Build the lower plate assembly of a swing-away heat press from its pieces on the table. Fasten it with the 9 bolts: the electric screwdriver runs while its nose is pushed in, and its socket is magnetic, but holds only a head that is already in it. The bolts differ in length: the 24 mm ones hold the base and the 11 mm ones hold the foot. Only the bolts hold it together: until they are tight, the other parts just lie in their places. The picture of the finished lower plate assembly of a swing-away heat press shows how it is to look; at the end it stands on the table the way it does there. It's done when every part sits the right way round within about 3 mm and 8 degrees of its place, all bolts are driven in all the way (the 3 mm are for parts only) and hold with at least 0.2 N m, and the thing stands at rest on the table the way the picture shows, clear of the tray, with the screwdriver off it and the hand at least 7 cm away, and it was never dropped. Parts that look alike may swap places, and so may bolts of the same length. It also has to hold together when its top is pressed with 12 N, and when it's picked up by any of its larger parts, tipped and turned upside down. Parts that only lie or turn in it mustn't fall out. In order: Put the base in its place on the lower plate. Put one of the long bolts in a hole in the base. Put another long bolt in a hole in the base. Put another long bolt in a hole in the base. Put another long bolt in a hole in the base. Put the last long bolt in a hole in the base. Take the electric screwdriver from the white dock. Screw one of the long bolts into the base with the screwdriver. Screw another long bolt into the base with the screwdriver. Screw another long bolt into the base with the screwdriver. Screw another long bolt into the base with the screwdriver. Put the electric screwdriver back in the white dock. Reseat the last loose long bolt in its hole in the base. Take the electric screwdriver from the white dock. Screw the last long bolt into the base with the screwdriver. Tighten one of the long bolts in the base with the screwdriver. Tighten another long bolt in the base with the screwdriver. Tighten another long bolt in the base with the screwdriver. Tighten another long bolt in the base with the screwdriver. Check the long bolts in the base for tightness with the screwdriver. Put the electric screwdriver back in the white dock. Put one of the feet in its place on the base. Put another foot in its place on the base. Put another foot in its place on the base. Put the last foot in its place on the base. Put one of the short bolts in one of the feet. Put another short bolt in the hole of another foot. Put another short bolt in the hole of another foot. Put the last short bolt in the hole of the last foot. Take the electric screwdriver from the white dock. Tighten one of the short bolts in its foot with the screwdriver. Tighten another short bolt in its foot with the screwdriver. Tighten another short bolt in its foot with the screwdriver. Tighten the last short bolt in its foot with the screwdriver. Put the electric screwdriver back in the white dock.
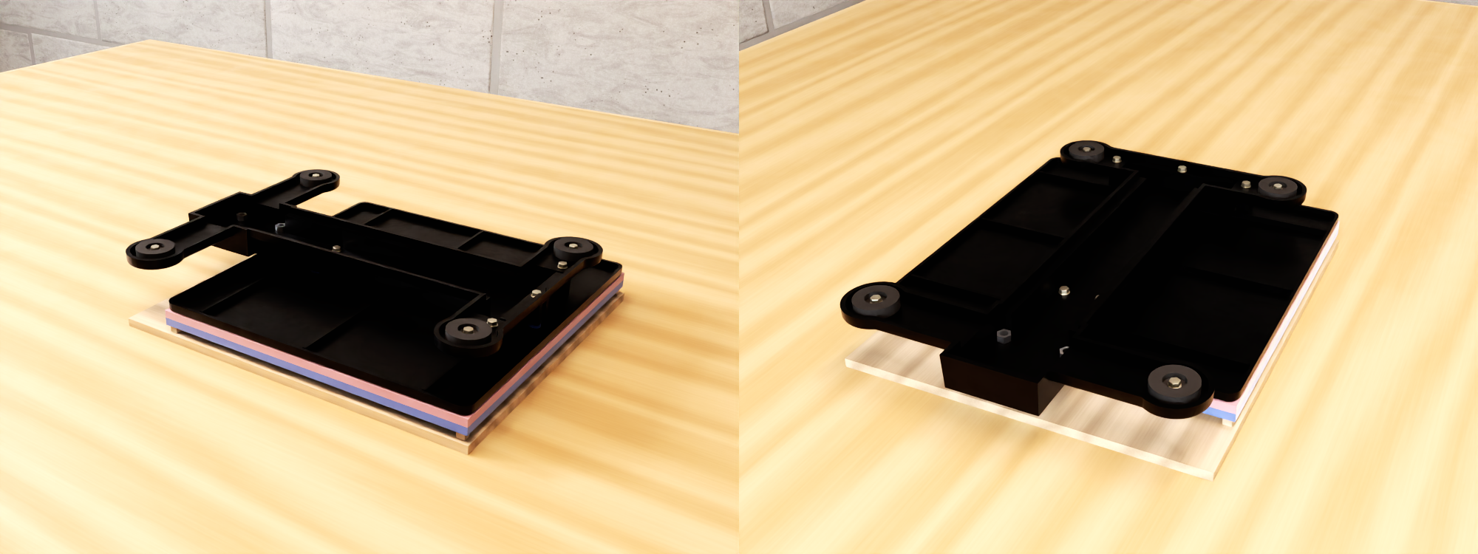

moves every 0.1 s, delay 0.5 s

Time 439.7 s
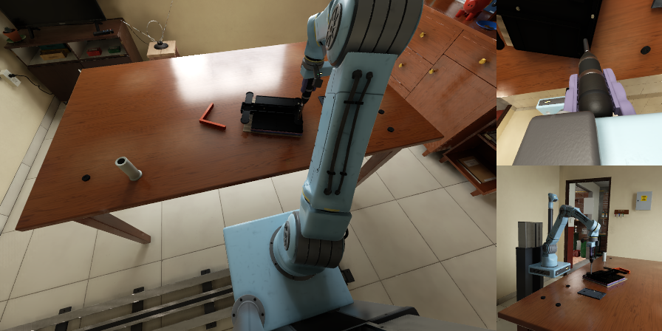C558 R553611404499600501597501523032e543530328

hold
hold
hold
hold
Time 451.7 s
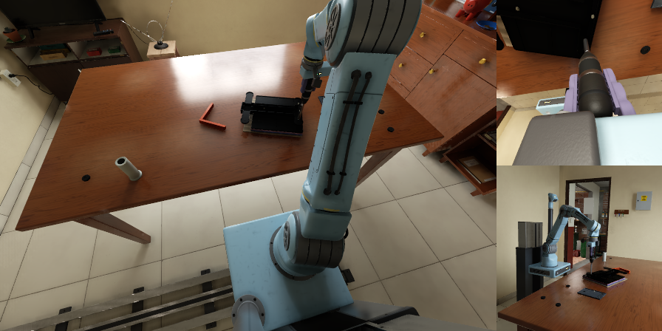C558 R553611404500600501597500523032e543530328

hold
hold
hold
hold
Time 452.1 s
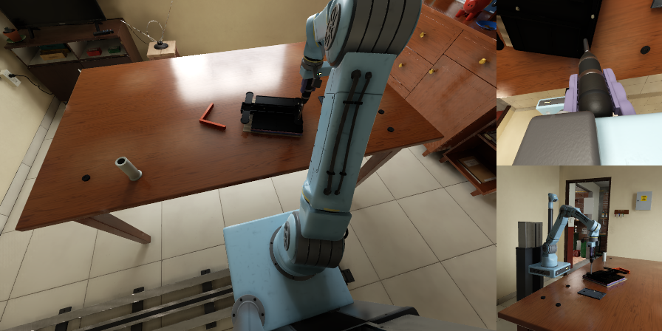C558 R553611404500600501597500523032e543530328

hold
hold
hold
hold
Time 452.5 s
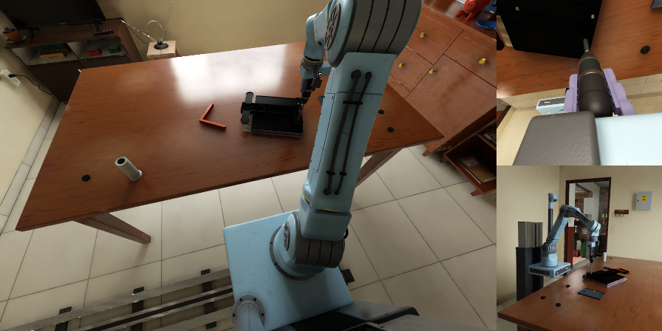C558 R553611404500600501597500523032e543530328

hold
hold
hold
hold
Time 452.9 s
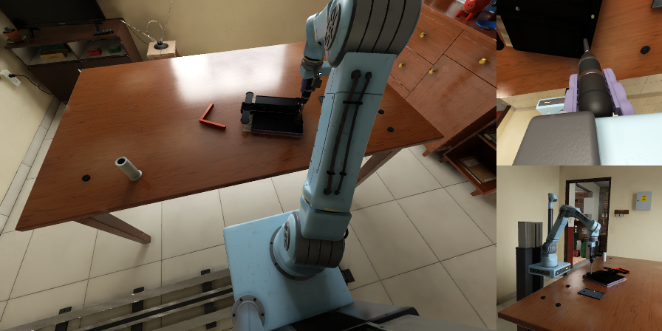C558 R553611404500600501597500523032e543530328

hold
R500503500
R500505500
R500506500
